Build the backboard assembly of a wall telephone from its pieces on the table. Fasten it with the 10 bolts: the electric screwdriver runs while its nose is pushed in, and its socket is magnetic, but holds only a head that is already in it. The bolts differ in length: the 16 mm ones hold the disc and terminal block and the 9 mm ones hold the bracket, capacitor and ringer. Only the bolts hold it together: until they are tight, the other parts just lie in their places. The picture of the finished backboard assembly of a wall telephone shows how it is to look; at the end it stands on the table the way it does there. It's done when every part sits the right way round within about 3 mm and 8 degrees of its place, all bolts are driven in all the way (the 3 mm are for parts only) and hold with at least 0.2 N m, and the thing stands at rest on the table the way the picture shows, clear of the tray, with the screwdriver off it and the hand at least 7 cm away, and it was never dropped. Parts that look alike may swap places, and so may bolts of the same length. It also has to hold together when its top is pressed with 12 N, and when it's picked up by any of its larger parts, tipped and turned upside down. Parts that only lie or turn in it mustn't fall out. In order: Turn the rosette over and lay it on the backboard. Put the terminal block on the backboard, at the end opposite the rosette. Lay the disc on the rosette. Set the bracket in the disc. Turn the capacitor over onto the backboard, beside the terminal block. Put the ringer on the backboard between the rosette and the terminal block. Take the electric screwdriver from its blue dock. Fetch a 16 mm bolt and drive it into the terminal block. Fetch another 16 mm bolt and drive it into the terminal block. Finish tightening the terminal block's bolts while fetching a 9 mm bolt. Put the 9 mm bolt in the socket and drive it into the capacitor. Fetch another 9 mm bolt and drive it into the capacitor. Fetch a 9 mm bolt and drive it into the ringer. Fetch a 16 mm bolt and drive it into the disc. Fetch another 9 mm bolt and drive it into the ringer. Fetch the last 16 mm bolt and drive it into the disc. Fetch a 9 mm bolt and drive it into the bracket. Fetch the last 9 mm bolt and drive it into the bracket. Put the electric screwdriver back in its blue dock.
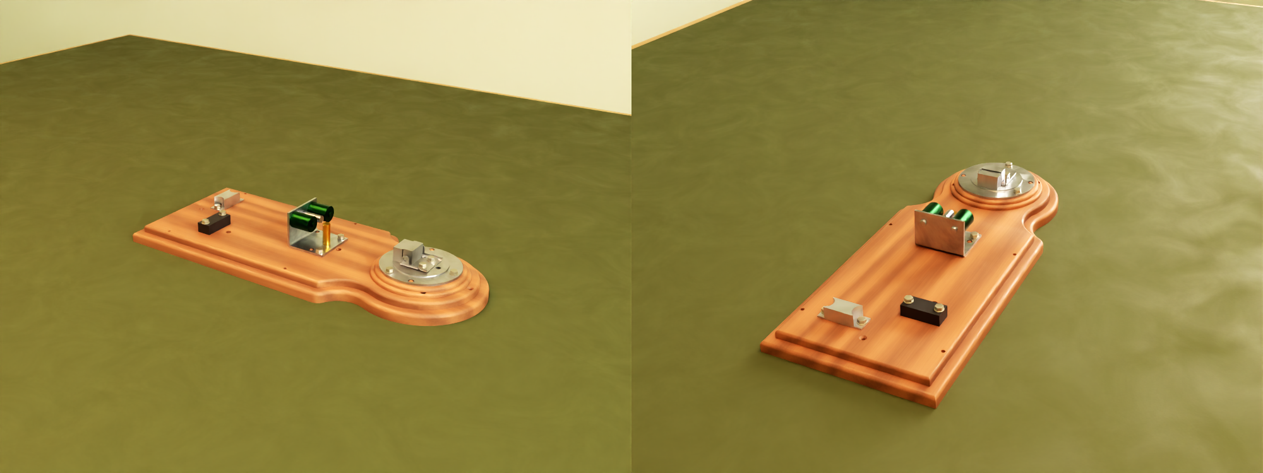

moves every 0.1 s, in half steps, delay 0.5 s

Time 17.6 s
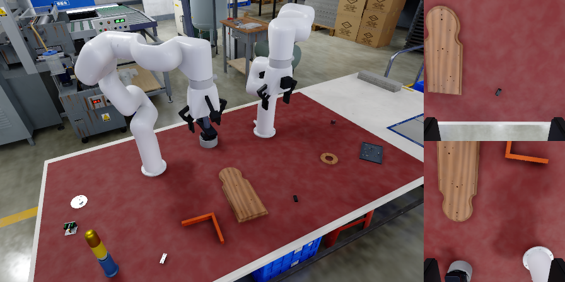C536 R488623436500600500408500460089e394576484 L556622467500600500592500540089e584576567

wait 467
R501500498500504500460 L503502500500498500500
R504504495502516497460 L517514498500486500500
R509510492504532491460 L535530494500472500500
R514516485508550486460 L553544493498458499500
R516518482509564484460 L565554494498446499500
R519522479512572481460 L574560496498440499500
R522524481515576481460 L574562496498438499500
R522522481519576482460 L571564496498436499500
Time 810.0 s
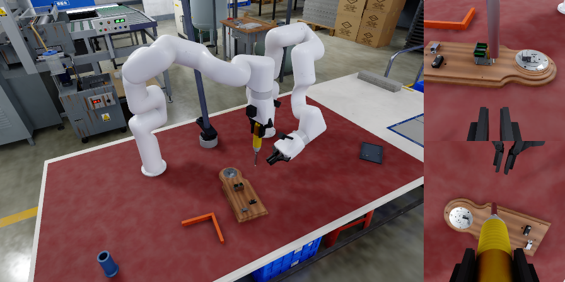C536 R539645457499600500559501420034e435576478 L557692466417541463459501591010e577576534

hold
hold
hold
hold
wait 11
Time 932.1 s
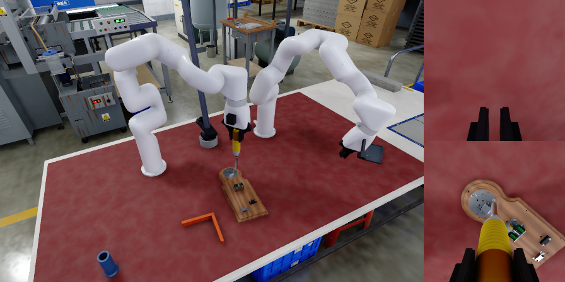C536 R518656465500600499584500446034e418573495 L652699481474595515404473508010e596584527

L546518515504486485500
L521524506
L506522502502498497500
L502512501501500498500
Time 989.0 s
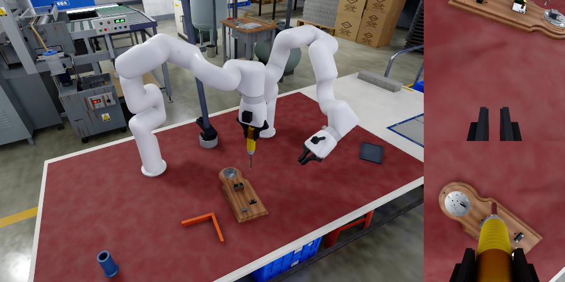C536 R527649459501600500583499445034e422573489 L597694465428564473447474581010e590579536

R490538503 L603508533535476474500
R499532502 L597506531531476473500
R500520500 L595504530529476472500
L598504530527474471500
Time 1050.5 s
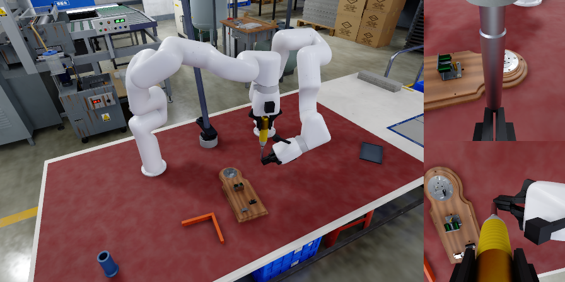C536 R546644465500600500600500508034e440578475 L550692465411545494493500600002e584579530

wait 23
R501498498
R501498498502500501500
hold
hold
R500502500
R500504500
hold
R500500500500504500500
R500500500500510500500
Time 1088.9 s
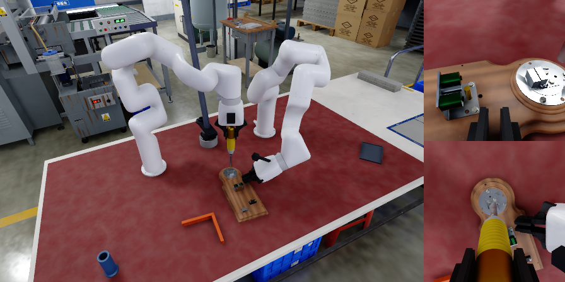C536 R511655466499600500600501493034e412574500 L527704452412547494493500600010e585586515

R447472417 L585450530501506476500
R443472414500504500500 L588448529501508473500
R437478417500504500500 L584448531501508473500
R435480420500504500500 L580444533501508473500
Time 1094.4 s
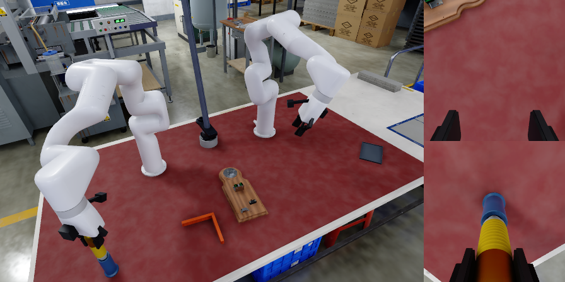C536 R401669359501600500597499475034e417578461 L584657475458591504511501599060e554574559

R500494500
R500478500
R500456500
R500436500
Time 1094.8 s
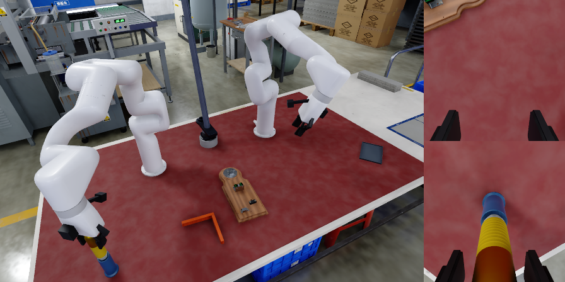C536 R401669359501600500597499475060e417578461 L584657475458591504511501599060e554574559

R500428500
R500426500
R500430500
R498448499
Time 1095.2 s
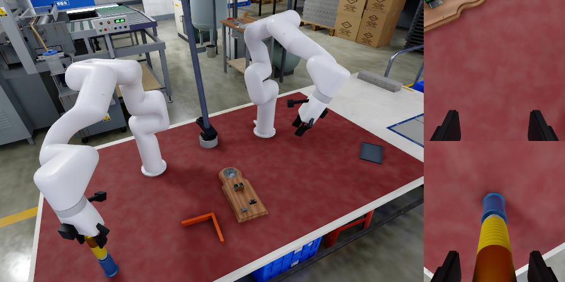C536 R401665359501600500597499475060e416577462 L584657475458591504511501599060e554574559

R499468502
R499484502
hold
R500502500
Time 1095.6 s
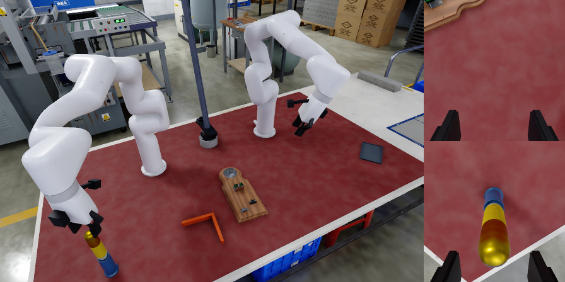C536 R401650359501600499597499475060e416576465 L584657475458591504511501599060e554574559

hold
hold
hold
hold
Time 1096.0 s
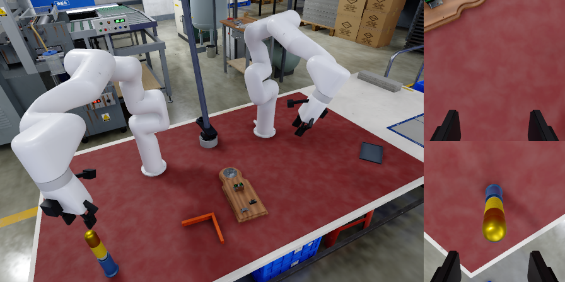C536 R401644359501600500597499475060e416576465 L584657475458591504511501599060e554574559

hold
hold
hold
hold
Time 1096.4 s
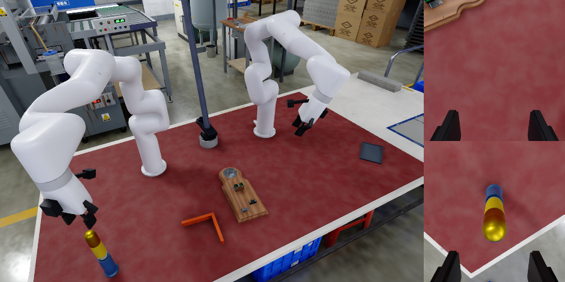C536 R401644359501600500597499475060e416576465 L584657475458591504511501599060e554574559

hold
hold
hold
hold
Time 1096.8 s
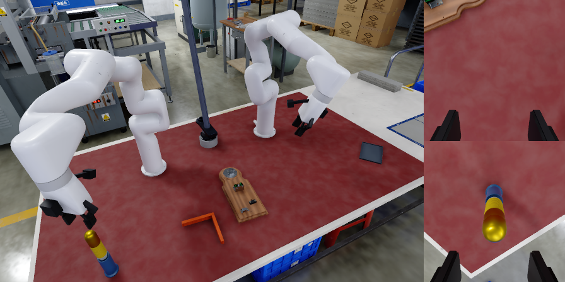C536 R401644359501600500597499475060e416576465 L584657475458591504511501599060e554574559

done
